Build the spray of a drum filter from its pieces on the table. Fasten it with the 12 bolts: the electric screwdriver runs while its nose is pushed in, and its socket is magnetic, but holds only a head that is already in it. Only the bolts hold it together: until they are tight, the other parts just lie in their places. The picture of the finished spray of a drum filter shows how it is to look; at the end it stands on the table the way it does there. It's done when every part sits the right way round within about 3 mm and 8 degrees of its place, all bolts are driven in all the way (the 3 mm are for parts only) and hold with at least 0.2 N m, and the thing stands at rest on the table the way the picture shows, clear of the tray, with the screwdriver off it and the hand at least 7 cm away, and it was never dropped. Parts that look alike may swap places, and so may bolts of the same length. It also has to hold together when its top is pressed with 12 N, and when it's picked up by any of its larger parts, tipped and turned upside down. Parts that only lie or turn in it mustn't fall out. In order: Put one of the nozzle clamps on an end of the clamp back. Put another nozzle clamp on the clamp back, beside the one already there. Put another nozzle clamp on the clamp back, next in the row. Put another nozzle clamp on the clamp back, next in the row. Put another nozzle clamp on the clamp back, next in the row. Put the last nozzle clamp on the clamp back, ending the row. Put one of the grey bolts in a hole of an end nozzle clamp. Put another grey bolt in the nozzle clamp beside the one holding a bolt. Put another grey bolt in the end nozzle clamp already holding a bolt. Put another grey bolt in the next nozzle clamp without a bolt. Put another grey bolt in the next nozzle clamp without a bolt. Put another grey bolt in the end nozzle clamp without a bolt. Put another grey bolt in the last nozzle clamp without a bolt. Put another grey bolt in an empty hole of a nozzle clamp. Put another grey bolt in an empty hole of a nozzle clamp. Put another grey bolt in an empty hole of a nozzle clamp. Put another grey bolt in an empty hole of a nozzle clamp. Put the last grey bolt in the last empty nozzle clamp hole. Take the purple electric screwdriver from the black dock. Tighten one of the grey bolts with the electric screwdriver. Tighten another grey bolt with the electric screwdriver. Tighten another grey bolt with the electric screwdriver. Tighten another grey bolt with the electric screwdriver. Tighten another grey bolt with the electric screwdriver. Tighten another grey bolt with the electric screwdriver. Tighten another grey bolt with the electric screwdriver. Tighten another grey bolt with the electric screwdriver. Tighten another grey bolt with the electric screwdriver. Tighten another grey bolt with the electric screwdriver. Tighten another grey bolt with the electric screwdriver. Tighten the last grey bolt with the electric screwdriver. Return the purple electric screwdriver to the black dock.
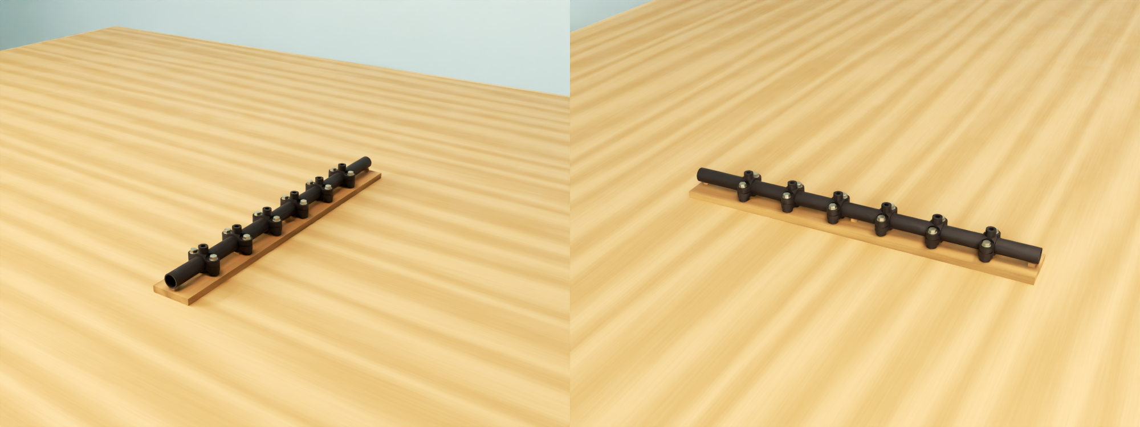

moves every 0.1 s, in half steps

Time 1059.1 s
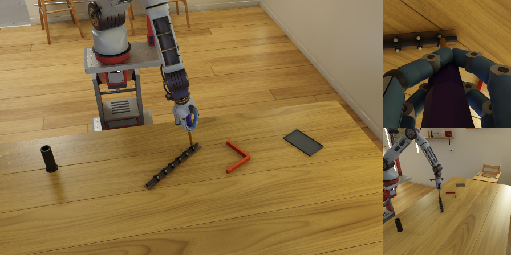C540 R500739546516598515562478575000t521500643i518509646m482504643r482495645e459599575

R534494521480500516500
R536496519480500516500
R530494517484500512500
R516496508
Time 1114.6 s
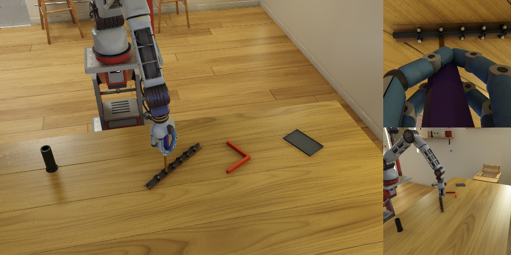C540 R478741513508600504564492577000t522500643i518509646m482504643r482494645e448605563

R500510500
R500510502
R500510502
hold
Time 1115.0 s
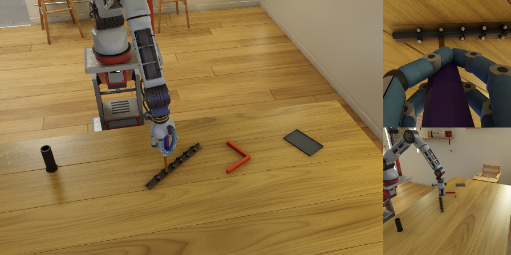C540 R478742513507600504564492577000t522500643i518509646m482504643r482494645e448605563

R500510502
hold
R502512502
hold
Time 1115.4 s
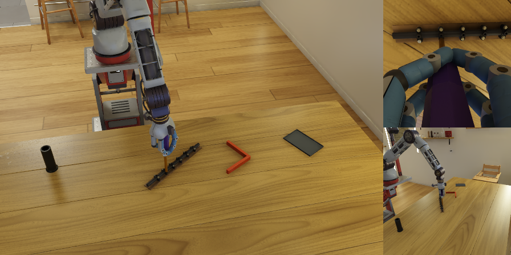C540 R478742513507600504564492577000t522500643i518509646m482504643r482494645e448605563

hold
hold
R500512502
hold
